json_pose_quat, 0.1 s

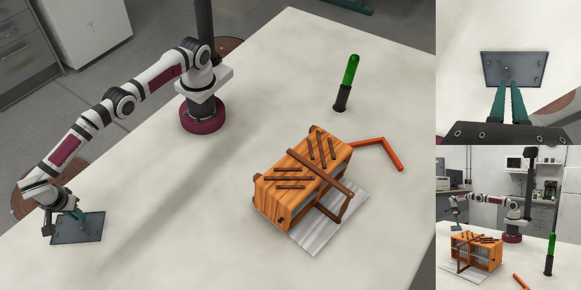R -3 -543 39, -11 14 -98, -79 -61 0, 10. Camera 645 -603 921, -44 45 -78, 77 64 -6
{"arm": {"position": [-0.003, -0.543, 0.039], "rotation": [0.040, -0.893, 0.441, 0.079], "gripper": 0.010}}

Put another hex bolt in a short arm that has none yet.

{"arm": {"position": [-0.003, -0.543, 0.037]}}
